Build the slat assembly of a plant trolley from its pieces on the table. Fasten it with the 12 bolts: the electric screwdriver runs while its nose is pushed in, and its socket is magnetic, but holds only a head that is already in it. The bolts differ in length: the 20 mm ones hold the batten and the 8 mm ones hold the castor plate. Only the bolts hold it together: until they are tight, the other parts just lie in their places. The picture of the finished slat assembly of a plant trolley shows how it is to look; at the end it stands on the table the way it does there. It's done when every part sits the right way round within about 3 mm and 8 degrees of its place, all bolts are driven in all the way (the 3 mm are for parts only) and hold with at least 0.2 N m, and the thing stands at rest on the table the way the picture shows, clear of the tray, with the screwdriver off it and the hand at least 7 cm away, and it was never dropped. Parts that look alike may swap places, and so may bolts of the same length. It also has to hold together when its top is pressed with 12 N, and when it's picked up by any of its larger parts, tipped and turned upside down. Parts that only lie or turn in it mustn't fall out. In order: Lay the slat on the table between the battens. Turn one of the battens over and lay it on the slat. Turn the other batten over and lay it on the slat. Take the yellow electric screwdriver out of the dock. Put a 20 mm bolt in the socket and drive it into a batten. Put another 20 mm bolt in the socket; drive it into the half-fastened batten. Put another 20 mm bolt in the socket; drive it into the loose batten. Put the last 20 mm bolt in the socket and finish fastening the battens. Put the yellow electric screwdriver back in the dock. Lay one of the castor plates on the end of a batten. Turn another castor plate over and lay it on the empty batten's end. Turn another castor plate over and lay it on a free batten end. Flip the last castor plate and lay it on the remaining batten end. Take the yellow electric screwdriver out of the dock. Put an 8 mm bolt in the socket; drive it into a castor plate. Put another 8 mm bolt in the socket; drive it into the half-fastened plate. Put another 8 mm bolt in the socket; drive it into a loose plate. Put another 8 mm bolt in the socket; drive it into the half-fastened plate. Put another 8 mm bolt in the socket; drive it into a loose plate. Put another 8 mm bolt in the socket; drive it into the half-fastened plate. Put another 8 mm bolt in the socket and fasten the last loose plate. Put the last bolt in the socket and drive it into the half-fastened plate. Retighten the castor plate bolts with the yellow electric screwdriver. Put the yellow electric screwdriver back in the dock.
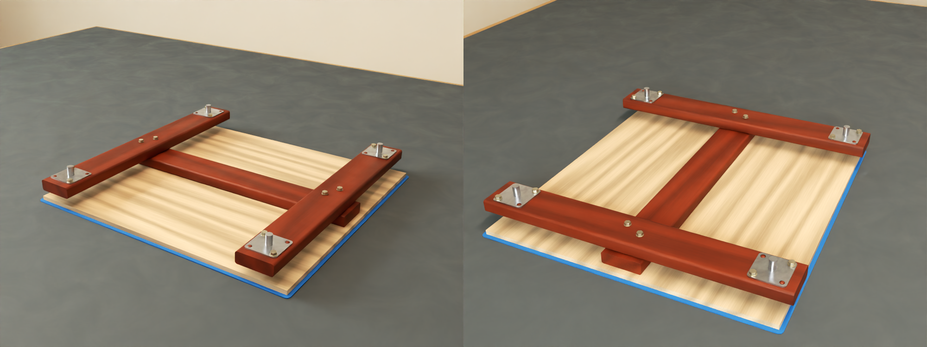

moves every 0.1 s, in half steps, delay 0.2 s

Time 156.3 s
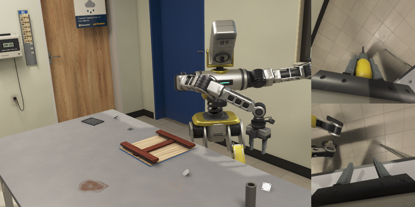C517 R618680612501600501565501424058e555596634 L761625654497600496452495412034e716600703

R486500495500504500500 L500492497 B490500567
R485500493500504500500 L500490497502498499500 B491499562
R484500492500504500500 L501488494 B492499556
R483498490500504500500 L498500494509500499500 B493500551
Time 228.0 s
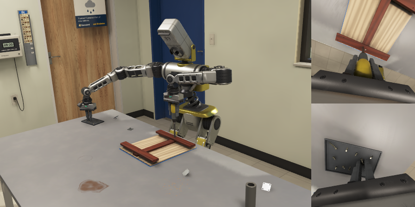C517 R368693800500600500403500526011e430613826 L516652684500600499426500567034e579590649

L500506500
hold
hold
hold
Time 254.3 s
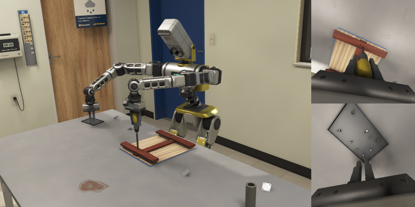C517 R378688778500600500596500529011e428605821 L464651649499600499426500567034e535596663

R499514516
R499514506500498500500
R500512500 L497508500
R499510498500500500500
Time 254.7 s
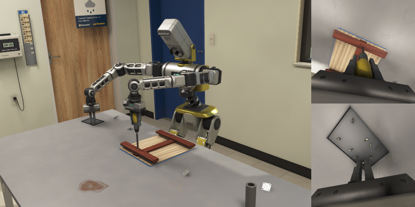C517 R378691783500600501596500529009e429606823 L464651649499600499426500567034e535596663

hold
L500508500
R500500500500500500503
R500500500500500500503
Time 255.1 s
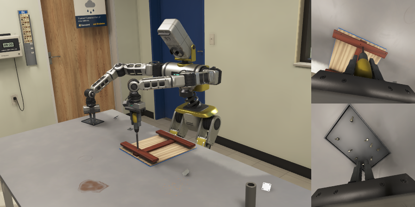C517 R378693783500600500595500530009e428606823 L464651649499600499426500567034e535596663

R499500498500500500495
hold
hold
hold
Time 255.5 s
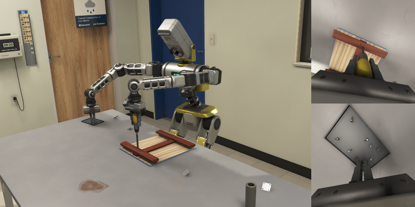C517 R378693783500600500595500530006e428606823 L464651649499600499426500567034e535596663

R500500500500500500497
L499508498
hold
R500502503500500500507 L498508501
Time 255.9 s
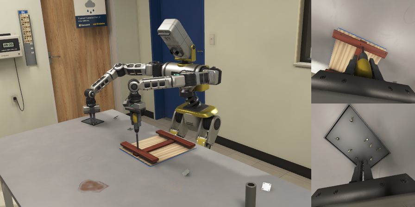C517 R378693783500600500595500530006e428606823 L464651649499600499426500567034e535596663

R499500506 L498508501
R501500509
R501500509 L500510500
R501502509
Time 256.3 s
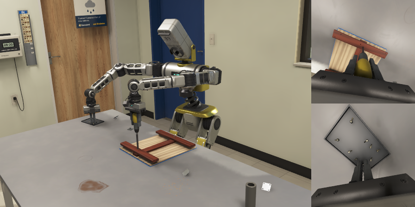C517 R378693784500600500595500530006e429606823 L464651649499600499426500567034e535596663

R501502509500500500515 L500508500
R500500507500500500504
R500500503
hold
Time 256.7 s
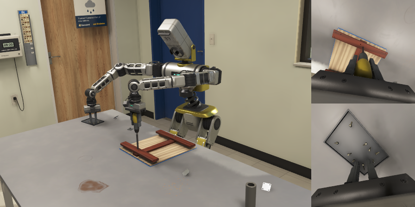C517 R378693785500600500595500530021e429606825 L464652649499600499426500567034e535596663

hold
hold
hold
hold
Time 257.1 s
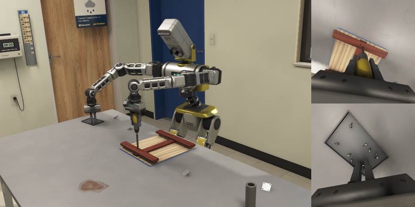C517 R378693786500600500595500530010e429606825 L464652649499600499426500567034e535596663

hold
R500500497
R501500494
R501500492
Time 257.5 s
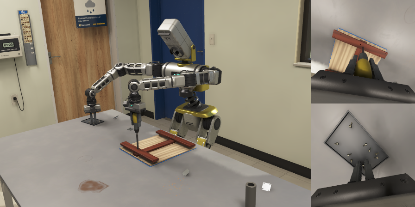C517 R378693786500600500595500530010e429606825 L464652649499600499426500567034e535596663

R501500492
R503502490
R503502490
R503500490
